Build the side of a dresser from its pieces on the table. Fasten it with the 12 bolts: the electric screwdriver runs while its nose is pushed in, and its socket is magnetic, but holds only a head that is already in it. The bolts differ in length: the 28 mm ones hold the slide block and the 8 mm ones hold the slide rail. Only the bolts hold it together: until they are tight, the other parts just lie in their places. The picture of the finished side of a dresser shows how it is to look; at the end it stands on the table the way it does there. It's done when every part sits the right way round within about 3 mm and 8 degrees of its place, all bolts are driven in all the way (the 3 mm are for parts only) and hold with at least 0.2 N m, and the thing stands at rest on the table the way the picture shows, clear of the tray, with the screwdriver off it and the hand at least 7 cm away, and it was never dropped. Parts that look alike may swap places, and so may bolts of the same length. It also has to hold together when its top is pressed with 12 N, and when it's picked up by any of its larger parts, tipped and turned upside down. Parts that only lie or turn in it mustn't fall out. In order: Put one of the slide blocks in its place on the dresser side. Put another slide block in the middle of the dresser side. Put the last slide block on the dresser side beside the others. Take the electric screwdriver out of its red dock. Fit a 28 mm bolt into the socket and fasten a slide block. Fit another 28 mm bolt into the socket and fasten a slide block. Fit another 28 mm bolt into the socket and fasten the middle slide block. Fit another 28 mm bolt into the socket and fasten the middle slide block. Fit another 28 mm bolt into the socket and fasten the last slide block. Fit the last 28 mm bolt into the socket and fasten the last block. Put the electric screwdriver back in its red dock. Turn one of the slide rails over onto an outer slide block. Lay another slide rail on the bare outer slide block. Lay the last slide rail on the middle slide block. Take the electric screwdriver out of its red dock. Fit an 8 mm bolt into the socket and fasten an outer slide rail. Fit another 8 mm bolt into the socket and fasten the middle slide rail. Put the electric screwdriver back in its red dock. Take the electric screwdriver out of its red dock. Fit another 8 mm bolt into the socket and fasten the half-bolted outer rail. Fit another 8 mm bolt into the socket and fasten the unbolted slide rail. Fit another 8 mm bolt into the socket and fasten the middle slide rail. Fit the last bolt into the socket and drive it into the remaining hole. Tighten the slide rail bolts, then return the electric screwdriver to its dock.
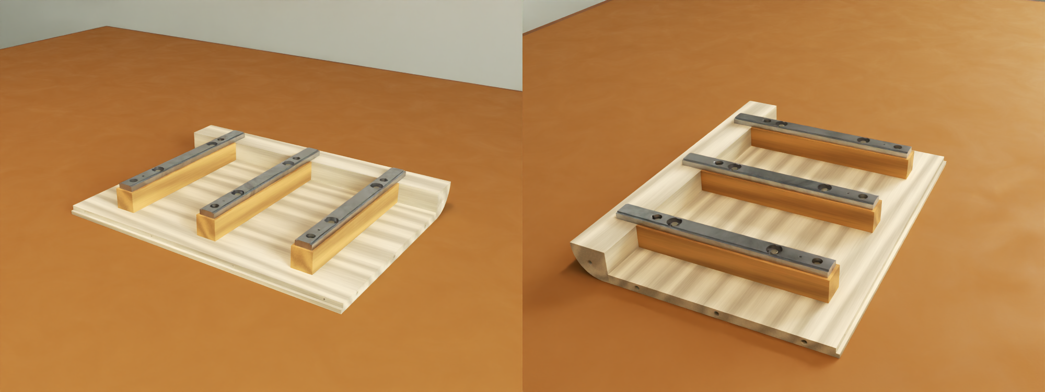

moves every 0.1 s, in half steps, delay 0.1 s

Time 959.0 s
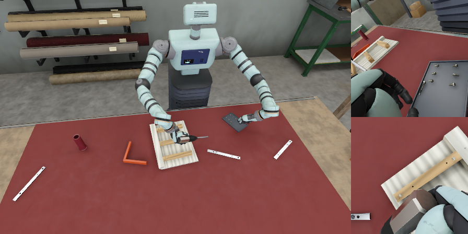C549 R521719402588541524468588466024t509521603i518559606m503555605e456680469 L613734444499598520600500501002t514472590i515450592m506464562e640695505

hold
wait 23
Rm500492497
hold
hold
hold
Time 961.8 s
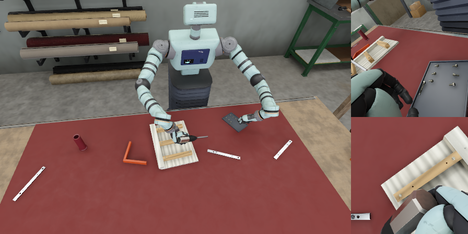C549 R521719402588541524468588466024t509521603i518559606m503555605e456680469 L613734444499598520600500501002t514472590i515450592m506464562e640695505

hold
hold
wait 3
Rt505520493
hold
Rt505520494
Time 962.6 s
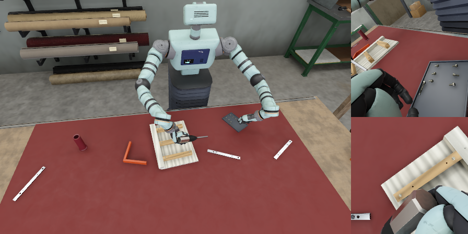C549 R521719402588541524468588466024t509520603i518559606m503555605e456680469 L613734444499598520600500501002t514472590i515450592m506464562e640695505

hold
hold
Rt503521494m501493498
hold
hold
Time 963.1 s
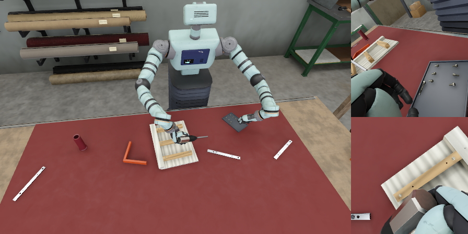C549 R521719402588541524468588466024t510520604i518559606m503554605e456680469 L613734444499598520600500501002t514472590i515450592m506464562e640695505

hold
hold
hold
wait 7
Rt503521493
hold
